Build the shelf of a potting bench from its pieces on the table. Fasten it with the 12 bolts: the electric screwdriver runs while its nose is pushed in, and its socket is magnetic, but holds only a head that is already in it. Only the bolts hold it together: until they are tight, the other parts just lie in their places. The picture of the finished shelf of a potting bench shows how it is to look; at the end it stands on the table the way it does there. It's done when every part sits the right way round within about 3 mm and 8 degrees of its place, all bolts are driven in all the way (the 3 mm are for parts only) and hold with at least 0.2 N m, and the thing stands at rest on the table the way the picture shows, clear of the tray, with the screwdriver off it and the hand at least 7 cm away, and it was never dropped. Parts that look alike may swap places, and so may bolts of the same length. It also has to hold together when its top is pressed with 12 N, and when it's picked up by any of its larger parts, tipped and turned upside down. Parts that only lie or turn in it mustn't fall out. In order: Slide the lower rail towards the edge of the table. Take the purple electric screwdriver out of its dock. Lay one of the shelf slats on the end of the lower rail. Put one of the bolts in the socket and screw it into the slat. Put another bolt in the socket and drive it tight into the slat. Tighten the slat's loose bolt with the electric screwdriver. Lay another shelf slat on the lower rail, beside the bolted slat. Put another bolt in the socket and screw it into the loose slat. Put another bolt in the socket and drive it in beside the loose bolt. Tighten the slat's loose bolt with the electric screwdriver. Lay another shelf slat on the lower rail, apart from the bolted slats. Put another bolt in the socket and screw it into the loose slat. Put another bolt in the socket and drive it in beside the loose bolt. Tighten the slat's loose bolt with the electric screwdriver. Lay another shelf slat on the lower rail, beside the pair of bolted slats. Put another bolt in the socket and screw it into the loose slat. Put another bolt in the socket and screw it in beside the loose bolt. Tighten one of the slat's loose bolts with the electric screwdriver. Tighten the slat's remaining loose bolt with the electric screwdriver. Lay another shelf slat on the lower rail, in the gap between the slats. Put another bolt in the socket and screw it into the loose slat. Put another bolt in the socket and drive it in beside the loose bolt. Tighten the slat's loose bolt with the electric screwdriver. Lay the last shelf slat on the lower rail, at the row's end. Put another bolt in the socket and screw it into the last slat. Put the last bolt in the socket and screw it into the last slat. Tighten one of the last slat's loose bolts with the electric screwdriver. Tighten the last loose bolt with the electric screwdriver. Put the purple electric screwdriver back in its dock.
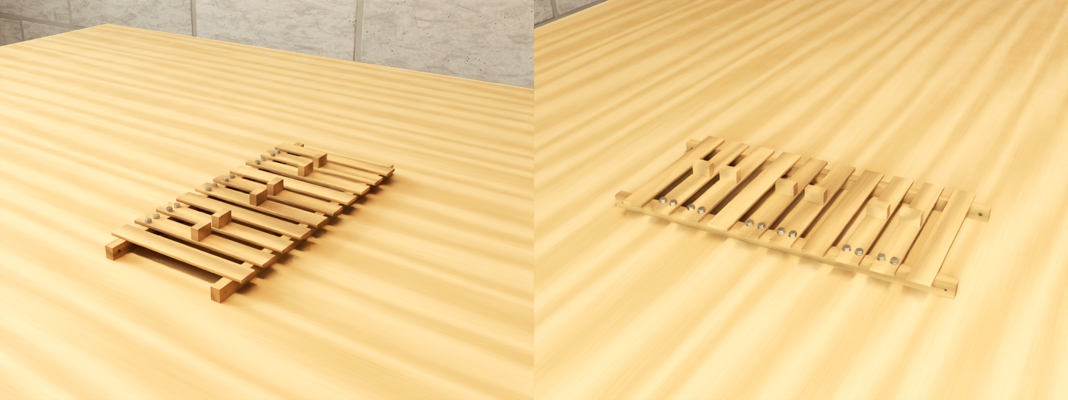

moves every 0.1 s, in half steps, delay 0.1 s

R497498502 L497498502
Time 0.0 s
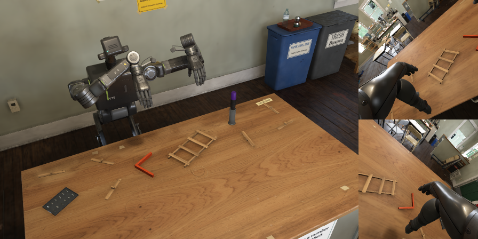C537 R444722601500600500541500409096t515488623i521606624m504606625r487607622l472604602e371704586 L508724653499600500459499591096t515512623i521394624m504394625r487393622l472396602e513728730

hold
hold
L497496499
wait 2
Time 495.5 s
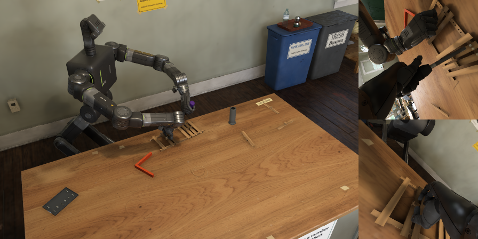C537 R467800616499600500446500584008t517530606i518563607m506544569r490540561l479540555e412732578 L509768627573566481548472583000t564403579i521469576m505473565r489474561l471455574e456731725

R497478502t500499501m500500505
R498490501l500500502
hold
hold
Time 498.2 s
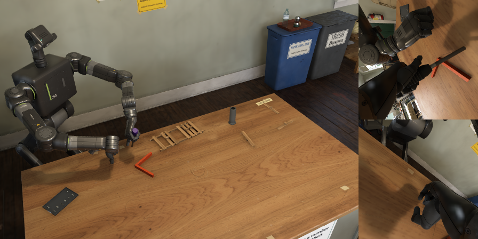C537 R391796566499600500463499593009t517530607i518564608m506543574r490540566l478539560e329730538 L435768568567566467563472572000t564403579i521469576m505473565r489474561l471455574e402731675

hold
hold
hold
hold
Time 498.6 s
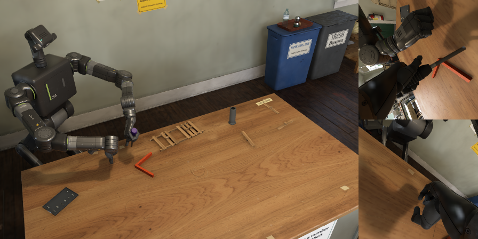C537 R390795565499600500463499593009t517530607i518564608m506543574r490540566l478539560e329730537 L434768568568566467563471572000t564403579i521469576m505473565r489474561l471455574e402731674

hold
hold
hold
hold
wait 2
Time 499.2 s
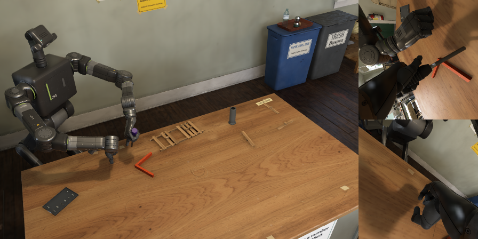C537 R390795565499600500463499593009t517530607i518564608m506543574r490540566l478539560e329730537 L434768568567566467563472572000t564403579i521469576m505473565r489474561l471455574e402731674

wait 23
R495498496500502500500t500502499i500498499 L494492501498500501500
R485498483500504500500t500504499i500497499m500500498r500500498l501500498 L488484500493500504500
R469500463500508500500m500500497r500500497l501500497 L479470496485500511500
R451504440500512500500i500498499m500500497r500500497 L467456491477502516500
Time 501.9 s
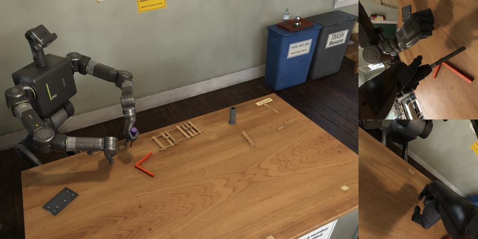C537 R389795563499600500465499593006t517532606i518562607m506543573r490540565l479539559e328730536 L433766568566566465563475573000t564403579i521469576m505473565r489474561l471455574e402731675

R440506424500516500500i500498499m500500497r500500497l500500497 L458444487470502520500
R430506416500518500500m500500497r500500497e423494450 L453438486466502522500
R426504413500520500500t500501500m500500497r500500497l500501498 L453438486465502523500
R426506413500518500500t500501499i500498500r500501498l500501498 L450442485465502523500
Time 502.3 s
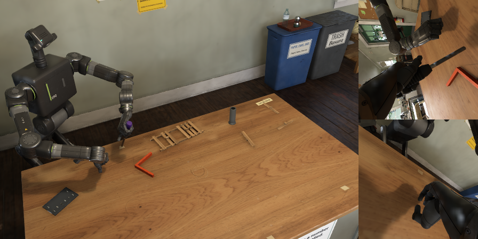C537 R377797548499600500475499597003t517534606i518560606m506543569r490540561l479539555e315730527 L425756564557566451566499575000t564403579i521469576m505473565r489474561l471455574e402734679

R431506413500518500500t500502499m500501498 L452442484465502523500
R431506413500518500500r500501499 L453444486466502522500
R431506413500520500500t500499501i500501501m500498505r500498504l501497504e437488479 L458450487470502520500
R431506413500520500500l501498504 L467460491476502514500
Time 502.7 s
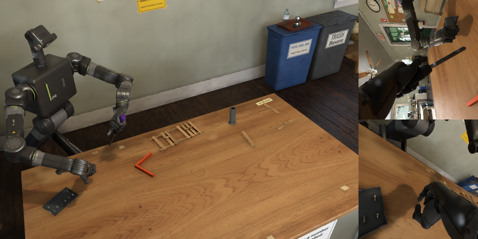C537 R363798530499600501488499599001t517535605i518559607m506544567r490541560l478540554e300730520 L415745560547560435565526571000t564403579i521469576m505473565r489474561l471455574e401739681

R433504416497518499500l501498503 L481474495484502509500
R429500421498518501500t500499501m500500502r500500502l500500501 L490486499
R435498431500516500500m500501501l500500501
R450500450500512500500m500501501
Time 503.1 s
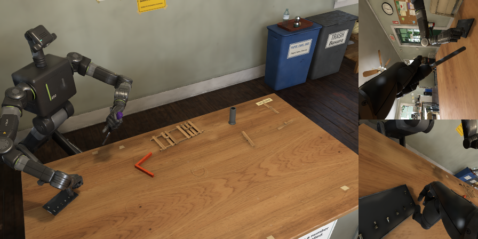C537 R350799513500600500501500600002t517534606i518560607m506542572r490539564l479538558e288728517 L411741558543556430564535568000t564403579i521469576m505473565r489474561l471455574e399742682

R471502473m500501501r500501501l500501501
R487500489498502501500m500501501r500501501
Rm500501501r500501501l500501501
Rm500501501
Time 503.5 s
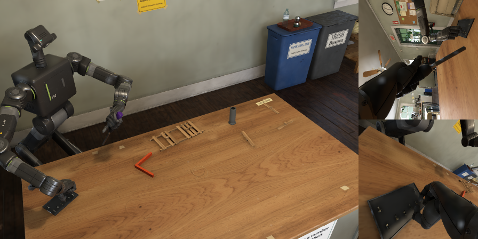C537 R344800507500600500505500600003t517534607i518560607m506543573r490540565l479539559e283727516 L411741558543556430564535568000t564403579i521469576m505473565r489474561l471455574e399742682

hold
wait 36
R496502500
R491514496
R487522494
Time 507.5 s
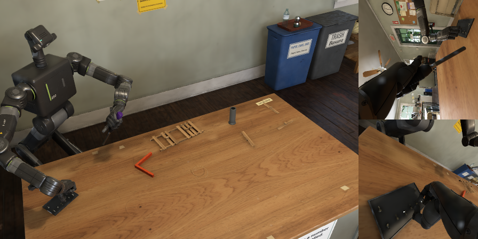C537 R344801507499600500505500600003t517534607i518560607m506543574r490540566l479539559e283727516 L411741558543556430564535568000t564403579i521469576m505473565r489474561l471455574e399742682

R490524494
R494520497
R496518500
R497512502
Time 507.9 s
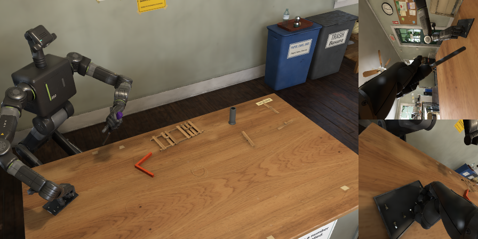C537 R342806506499600500505500600003t517534607i518560607m506543574r490540566l479539559e284729517 L411741558543556430564535568000t564403579i521469576m505473565r489474561l471455574e399742682

Re507498500
hold
Ri499501501 L499498503
hold
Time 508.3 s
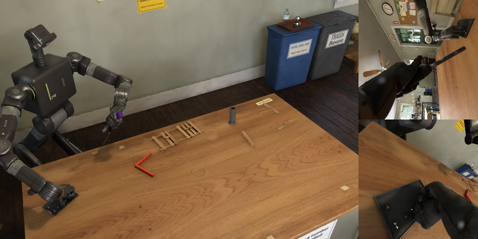C537 R342807506500600500505500600003t517534606i519560607m506543574r490540566l479539559e284729517 L411741558543556430564535568000t564403579i521469576m505473565r489474561l471455574e399742682

Rt500501500i499499501
Rt500504500i500496501
hold
Ri500496501
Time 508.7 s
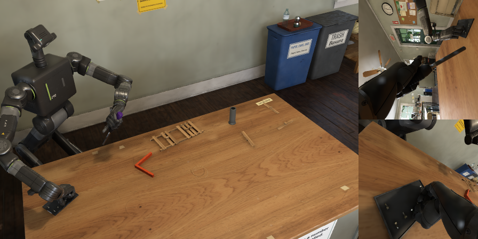C537 R342807506500600501505499600000t517536606i518558607m506543574r490540566l479539559e284729517 L411741558543556430564535568000t564403579i521469576m505473565r489474561l471455574e399742682

Rt500502500i500496501
Ri500496501
Ri500496501
R497496499t500503500
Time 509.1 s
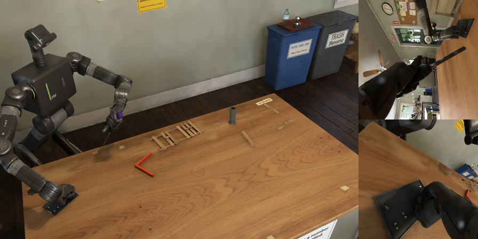C537 R342807506500600501505499600000t517538606i519553607m506543574r490540566l479539559e284729517 L411741558543556430564535568000t564403579i521469576m505473565r489474561l471455574e399742682

R497488499t500504500
R498480501i500498500
R500474504t501503498i501495497m500500499r500500499
R500472504t501503497i501494496m500500498r500500498l500500498
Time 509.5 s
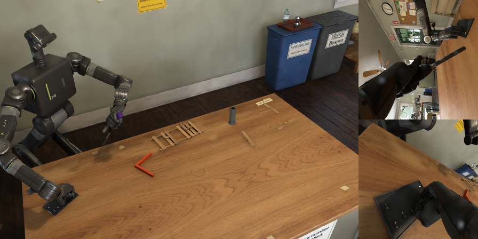C537 R342805506500600500505500600000t517540607i519553609m506543574r490540566l479539559e284729517 L411741558543556430564535568000t564403579i521469576m505473565r489474561l471455574e399742681

R501476502t501505496i502492495m500500497r500500497
R501482502t501506497m500500497r500500497l500500497
Rt501508496m500500497
Ri500492495m500500497r500501498l500501498
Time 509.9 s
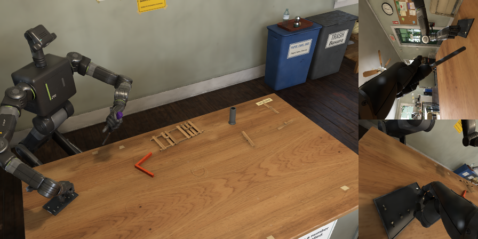C537 R342801506500600500505500600000t518539607i521551608m507543571r490540563l479539557e283727516 L411741558543556430564535568000t564403579i521469576m505473565r489474561l471455574e399742682

Rt501509495
Ri500491494r500501498l500501498
Rt502510494m500500499
Rt502511494i502490493
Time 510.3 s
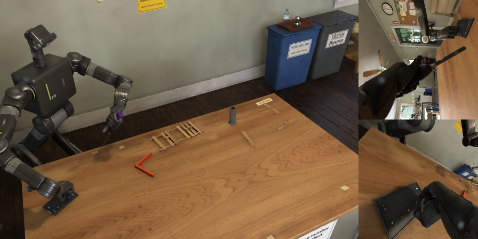C537 R342801506500600500505500600000t517539607i519552608m507543568r490541561l479540555e283727516 L411741558543556430564535568000t564403579i521469576m505473565r489474561l471455574e399742682

Rm500501498r500500499
Rt502512493i502489492l500500499
Ri502488492r499501499
Rt502513492i502488491m500500499r499501499
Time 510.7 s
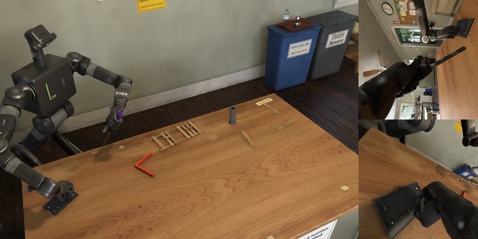C537 R342801506499600500505500600000t517540607i520552609m507544566r490541560l478540554e283727516 L411741558543556430564535568000t564403579i521469576m505473565r489474561l471455574e399742682

Ri502487491r500501499l500501499
Rt503514491i503487490m500500499r500500499
Rt503515491i503486490m500500499r500500499
Rt503515490i503486489r500500499
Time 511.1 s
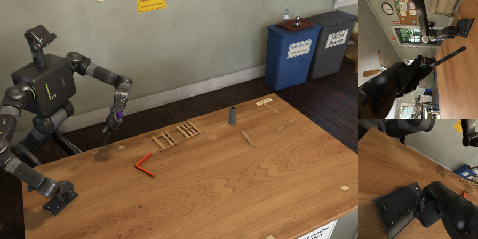C537 R342801506499600500505500600000t517540607i519552608m507544565r490542558l478541553e283727516 L411741558543556430564535568000t564403579i521469576m505473565r489474561l471455574e399742682

Rt503516490i504485489m500500499r500501499l500500499
Rt503516489i504485488r500501499
Rt503517489i504484488m500501499r500501499
Rm500501499r500500499
Rr500500499
Rm500500499l501501499
hold
hold
hold
hold
hold
hold
Ri504484487
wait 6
R499492503
R499480503
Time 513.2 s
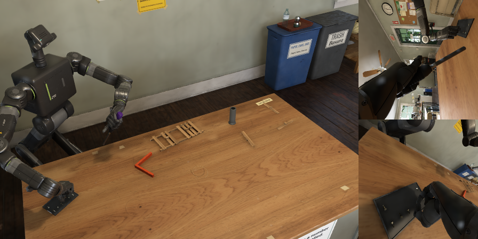C537 R342801506499600500505500600000t517540607i519552609m507545563r490543556l479542551e283727516 L411741558543556430564535568000t564403579i521469576m505473565r489474561l471455574e399742682

R503466512500500496500
R516462535504496486500
R530464559505494476500
R541468578505492469500
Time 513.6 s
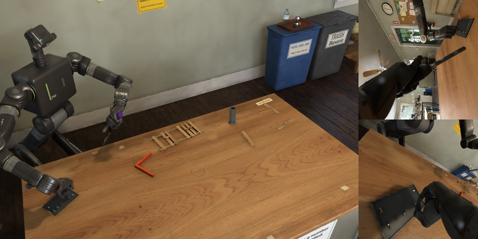C537 R344796508503600501504499600000t517540607i519552609m507545563r490543556l479542551e280725516 L411741558543556430564535568000t564403579i521469576m505473565r489474561l471455574e399742682

R547468586506492466500e473492497
R551468588506490466500
R553468587507490464500
R552470585507492464500
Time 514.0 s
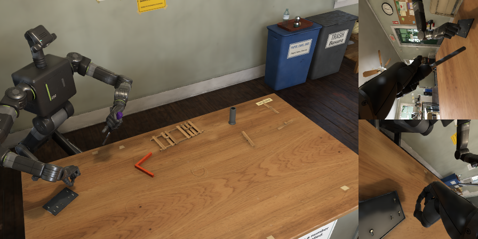C537 R354790524524597505497496600000t517540607i519552609m507545563r490543556l479542551e275724515 L411741558543556430564535568000t564403579i521469576m505473565r489474561l471455574e399743682

R551472584507492464500
R550474582508492465500
R550476582507490464500e511510503
R549476585507490464500
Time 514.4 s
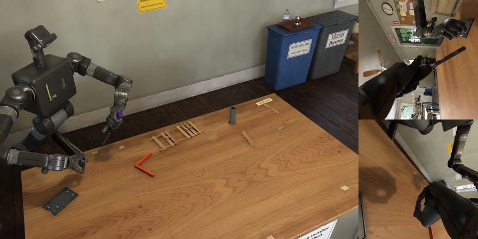C537 R365785540546588511490493599000t517540607i519552609m507545563r490543556l479542551e274726516 L411741558543556430564535568000t564403579i521469576m505473565r489474561l471455574e399743682

R550474586505490465500
R547476586506492466500
R546478580505492469500 L497498502
R534480559505494476500 L492506502
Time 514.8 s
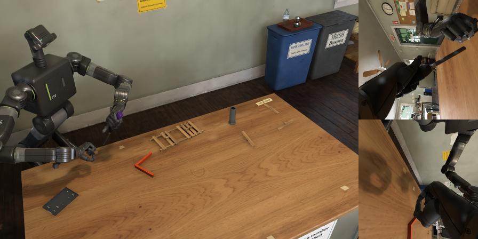C537 R375780557564575518482492598000t517540607i519552609m507545563r490543556l479542551e277729517 L411741558543556430564535568000t564403579i521469576m505473565r489474561l471455574e399742682

R521484541503496485500e514508504 L485514502
R508488521502498492500 L482518501
L482514501
R499498503 L488508503
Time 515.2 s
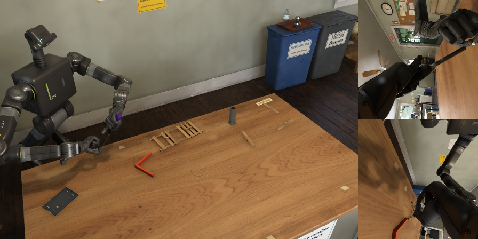C537 R381776566572566521478492597000t517540607i519552609m507545563r490543556l479542551e280731518 L410744558543556430564535568000t564403579i521469576m505473565r489474561l471455574e398744682

hold
hold
hold
hold
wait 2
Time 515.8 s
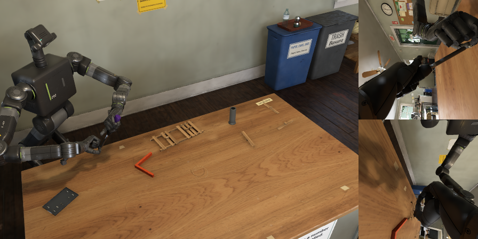C537 R381777566572566522478492597000t517540607i519552609m507545563r490543556l479542551e280732518 L408745558543556430564535568000t564403579i521469576m505473565r489474561l471455574e398745682

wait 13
L498502504
L495510507
L493514508
R499496503 L495510507
L498504504
